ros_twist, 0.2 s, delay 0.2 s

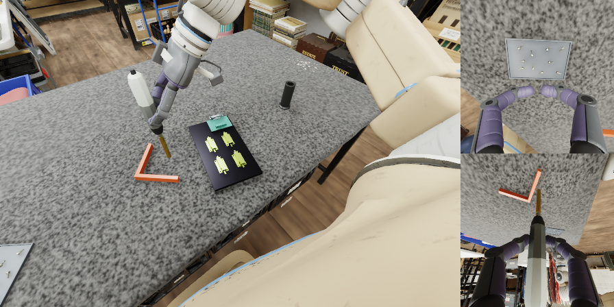R 426 -103 259, 20 57 -79, -93 36 2, 20, tips 0 -18 146, 0 18 146. L 423 329 82, 2 -2 -100, 87 -49 2, 10, tips 0 13 130, 0 -13 131. Base. Head -37 52. Camera 91 -45 518, 49 -37 -79, -60 -80 0

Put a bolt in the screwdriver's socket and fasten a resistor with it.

right_twist: {linear: {x: 0.000, y: 0.000, z: 0.000}, angular: {x: 0.00, y: 0.00, z: 0.00}}
right_gripper: {position: 0.005}
right_thumb: {thumb_x: 0.000, thumb_y: 0.000, thumb_z: 0.000}
right_index: {index_x: 0.000, index_y: 0.000, index_z: 0.000}
left_twist: {linear: {x: 0.001, y: -0.005, z: -0.015}, angular: {x: 0.02, y: 0.00, z: -0.04}}
left_gripper: {position: 0.010}
left_thumb: {thumb_x: 0.000, thumb_y: 0.000, thumb_z: 0.000}
left_index: {index_x: 0.000, index_y: 0.000, index_z: 0.000}
cmd_vel: {linear: {x: 0.000, y: 0.000}, angular: {z: 0.00}}
head: {pan: 0.00, tilt: 0.00}
